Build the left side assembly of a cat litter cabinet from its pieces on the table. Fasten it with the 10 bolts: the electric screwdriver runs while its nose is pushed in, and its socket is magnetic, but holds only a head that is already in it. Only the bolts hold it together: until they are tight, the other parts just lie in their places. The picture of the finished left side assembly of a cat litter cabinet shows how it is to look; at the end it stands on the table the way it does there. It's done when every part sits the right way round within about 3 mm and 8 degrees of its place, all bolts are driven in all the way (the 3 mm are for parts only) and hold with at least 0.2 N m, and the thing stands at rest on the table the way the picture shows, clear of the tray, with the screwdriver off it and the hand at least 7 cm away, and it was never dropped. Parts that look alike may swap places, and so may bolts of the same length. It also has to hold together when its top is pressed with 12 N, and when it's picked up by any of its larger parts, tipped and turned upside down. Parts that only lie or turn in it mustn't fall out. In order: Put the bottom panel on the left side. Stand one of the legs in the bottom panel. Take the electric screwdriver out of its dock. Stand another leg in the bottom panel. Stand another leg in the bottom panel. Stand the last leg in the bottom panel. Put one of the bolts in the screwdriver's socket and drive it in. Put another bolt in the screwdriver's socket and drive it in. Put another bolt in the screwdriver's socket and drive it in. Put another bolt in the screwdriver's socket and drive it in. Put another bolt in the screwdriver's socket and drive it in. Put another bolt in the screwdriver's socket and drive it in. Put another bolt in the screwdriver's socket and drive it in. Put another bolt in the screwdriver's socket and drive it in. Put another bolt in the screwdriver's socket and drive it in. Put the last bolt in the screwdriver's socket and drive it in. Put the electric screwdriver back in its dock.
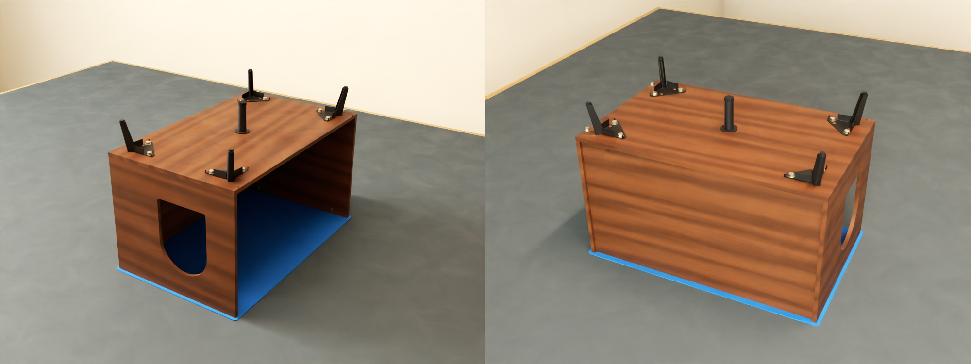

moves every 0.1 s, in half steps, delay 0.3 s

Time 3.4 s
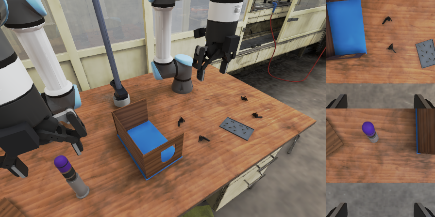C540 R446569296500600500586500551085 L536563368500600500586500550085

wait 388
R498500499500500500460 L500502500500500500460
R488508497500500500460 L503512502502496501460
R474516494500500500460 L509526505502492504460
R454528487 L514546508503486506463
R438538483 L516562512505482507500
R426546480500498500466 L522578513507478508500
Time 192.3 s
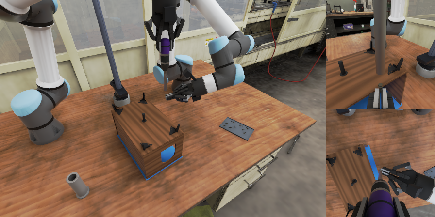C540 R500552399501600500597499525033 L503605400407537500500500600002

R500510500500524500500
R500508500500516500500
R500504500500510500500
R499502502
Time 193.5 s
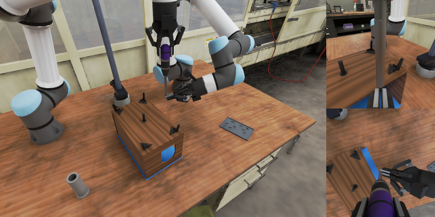C540 R500556399501600500597499525033 L503605400407537500500500600002

R500498500500462500500
R500498500500462500500
R500498500500462500500
R500498500500464500500
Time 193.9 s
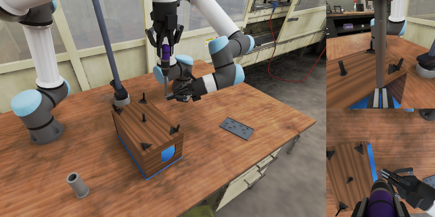C540 R500556400501600501586499551033 L503605399407537500500500600001

R500498500500464500500
R500498500500464500500
R500498500500462500500
R500498500500462500500
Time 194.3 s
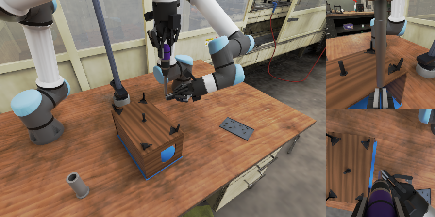C540 R500556400500600501568499573033 L503605400407537500500500600002

R500500500500476500500
R500500500500506500500
R500498500500528500500
R500498500500536500500
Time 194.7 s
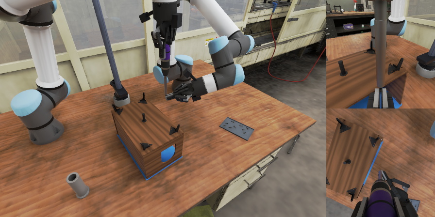C540 R500556400500600501548499588033 L503605400407537500500500600002

R500498500500538500500
R500498500500538500500
R500498500500538500500
R500498500500538500500
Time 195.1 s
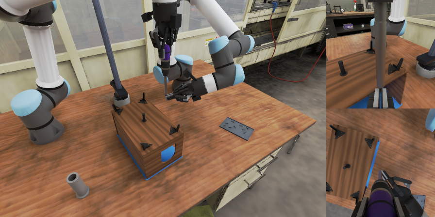C540 R500556400500600501568499573033 L503605400407537500500500600001

R500498500500532500500
R500498500500516500500
hold
hold
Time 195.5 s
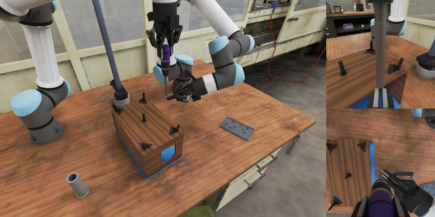C540 R500557400501600501585499552033 L503605400407537500500500600002

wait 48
L500500500500500500514
L500500500500500500506
hold
R490492501 L512500500
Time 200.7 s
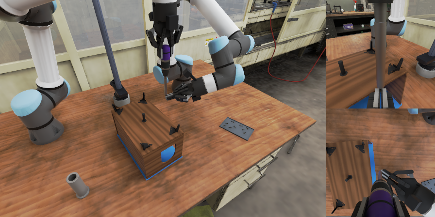C540 R500557400501600501586499551033 L503605400407537500500500600002

R476484502 L525500501500500500496
R456482511 L546504501496502495500
R439484525 L562508501493508489500
R424488539 L573514501488514484500
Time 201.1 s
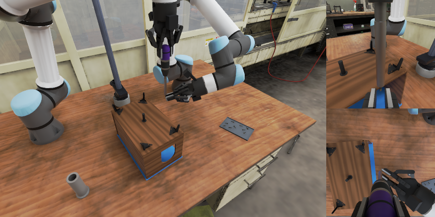C540 R498556400500600501586499551033 L505605400407537500500500600007

R413496549 L575520502486520480500
R417510551 L572522503484522477500
R429522546 L566522502483522474500
R454536531 L562522501483520474500
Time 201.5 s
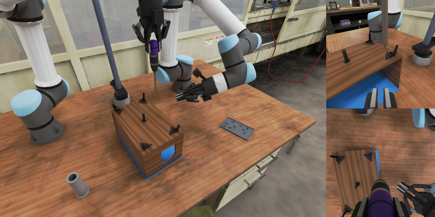C540 R484553406501600501586499551033 L519607400411545503507507599008

R480548514 L562522501483522474500
R496550502 L559522502483522474500
R500538500 L557522501483522474500
R499520502 L556522503483522474500
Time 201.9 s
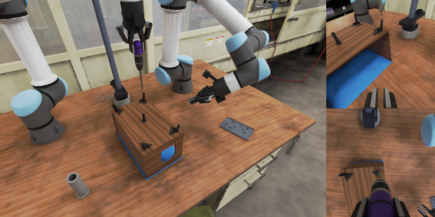C540 R471560415501600500586499551033 L533612400421561510524517596008

L556522503483520474500
R500498500 L555522502483520474500
L553522501483522474500
L551524500483522474500
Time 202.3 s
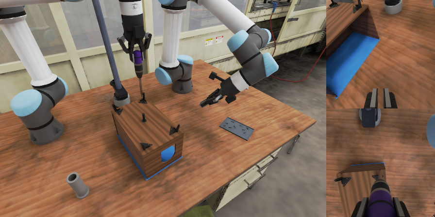C540 R471567415500600501586499551033 L546617401435575512543523587008

L551524500483520474500
L551524500483520474500
L552526502481522473500
L550526501481522473500
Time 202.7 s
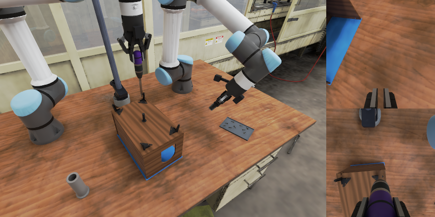C540 R471567415501600501586499551033 L557622401452587510560524576008

L550526501481520473500
L550528501483520474500
L548530500483520474500
L548532500481520473500
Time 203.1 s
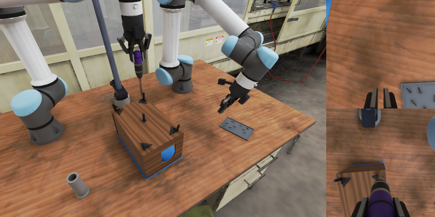C540 R471567415501600501586499551033 L568628401469595504575521563008

L550534501481522473500
L548538500483522474500
L547542499483520474500
L541546501484518477500
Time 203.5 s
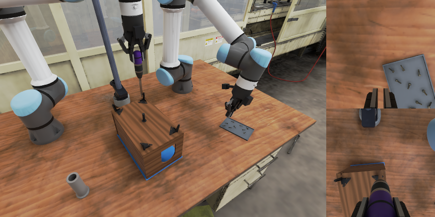C540 R471567415501600501586499551033 L579634401487599495587514548008

L532550500485516478500
L521546500490510485500
L509538501495504493500
L501522498
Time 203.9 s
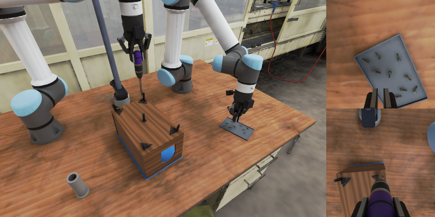C540 R471567415501600501586499551033 L589644401502599484594504534008

L501510498
L500502500
hold
hold
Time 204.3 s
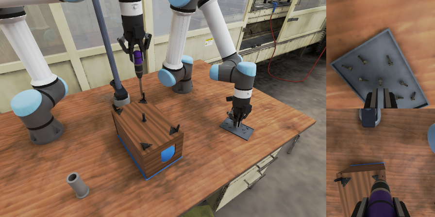C540 R471567415501600501586499551033 L591650401506598480595500531008

hold
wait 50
R500504500 L500504500
R500508500 L500508500
R502510501 L500510500
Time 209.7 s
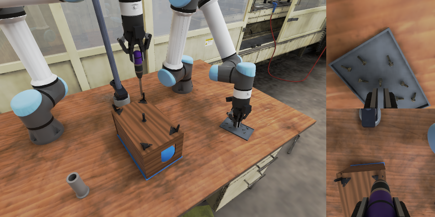C540 R471567415501600501586499551033 L591651401506598480595500531008

R503508499 L500510500
R500506500 L503508499
R500504500 L503508499
R500506500
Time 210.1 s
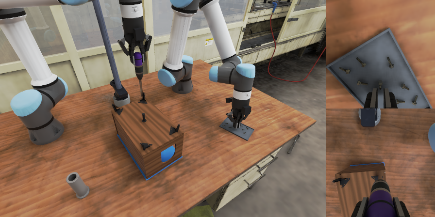C540 R471569415501600501586499551033 L591653401506598480595500531008

R500508500
R500510500
hold
R500508500
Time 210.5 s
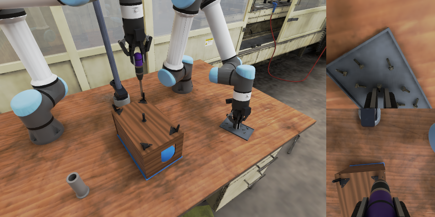C540 R472569415500600501586499551033 L591653401507598480595500531008

hold
hold
hold
hold
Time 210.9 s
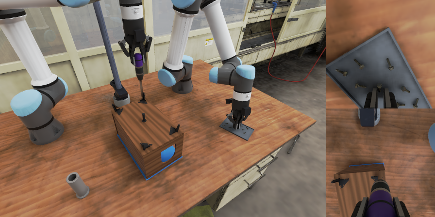C540 R472570415501600501586499551033 L591653401507598480595500531008

hold
hold
hold
hold
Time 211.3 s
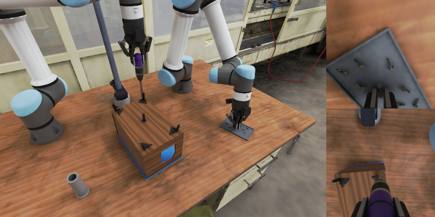C540 R472570415500600500586500551033 L591653401507598480595500531008

L500502500500500500495
R500492500
R500484500
R500480500
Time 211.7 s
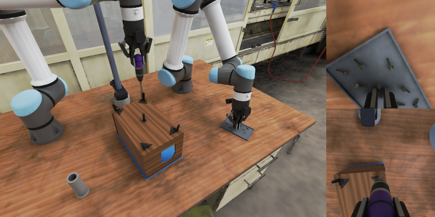C540 R471571415500600501586499551033 L591653401507598480595500531007

R500482500
hold
L500500500
R500498500 L499490502
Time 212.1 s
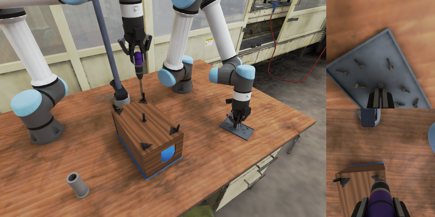C540 R471568415501600501586499551033 L591653401507598480595500531002

L499478502
L500472500
L501476498
L500486500
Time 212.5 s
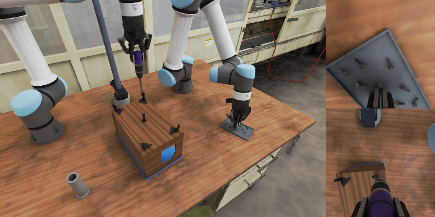C540 R471567415501600501586499551033 L591651401507598480595500531002

hold
hold
hold
hold
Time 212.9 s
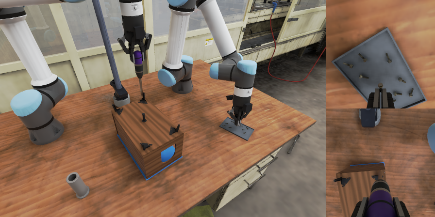C540 R471567415501600501586499551033 L591648401507598480595500531002

hold
hold
hold
hold
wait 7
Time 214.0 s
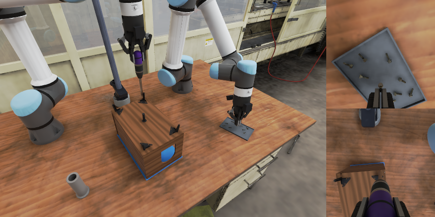C540 R471567415501600501586499551033 L591648401507598480595500531002

hold
hold
hold
hold
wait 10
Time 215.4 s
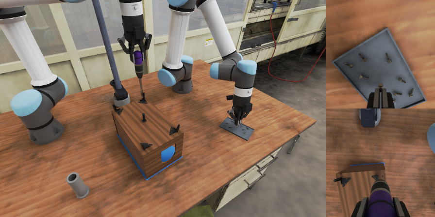C540 R471567415501600501586499551033 L591648401507598480595500531002

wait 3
L498496499
R500504500 L496484500
R501508498 L489468498503498502500
R501508498 L471454497511494509500
R500504500 L453448498519490516500
R499504502 L437448498525488521500
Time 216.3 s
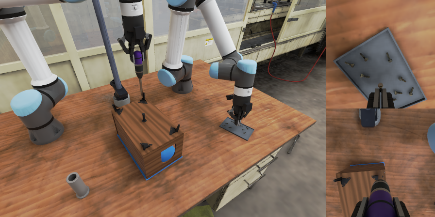C540 R471568415500600501586499551033 L590646401506598481595500531002

R499504502 L428452497528486523500
R500504500 L427458499528486523500
R500502500 L427462499528484523500
R500504500 L425464498529484526500
